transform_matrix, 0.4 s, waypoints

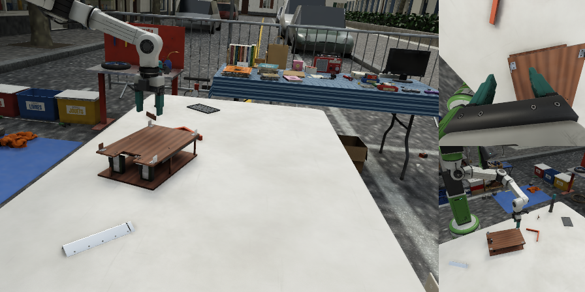R 671 357 902, 0 1 -100, 96 -26 0, 71. Base. Camera 1040 -853 1266, -8 93 -36, 99 12 7
matrix: 0.264 0.964 0.002 0.671 0.964 -0.264 0.006 0.357 0.006 0.001 -1.000 0.902; gripper: 0.071
base: 0.000 0.000 0.000

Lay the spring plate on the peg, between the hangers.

matrix: 0.412 0.911 0.002 0.689 0.911 -0.412 0.005 0.206 0.005 0.000 -1.000 0.899; gripper: 0.094
